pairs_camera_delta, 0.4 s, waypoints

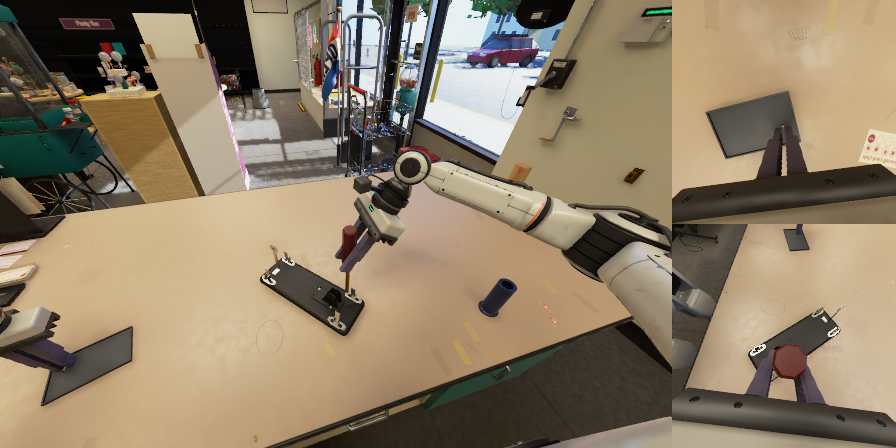R 19 88 534, -48 75 45, -26 -62 74, 30. L -609 308 499, -2 74 67, -88 31 -36, 8. Base. Head -14 40. Camera 571, 0 -77 -64

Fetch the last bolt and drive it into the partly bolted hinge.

R: position x=+0 y=-1 z=-1 grip=-30 | L: position x=+0 y=+2 z=+1 rotation rx=+0.0 ry=+0.1 rz=+0.0 grip=-8 | base forward=+0 left=+0 turn_left=+0.0
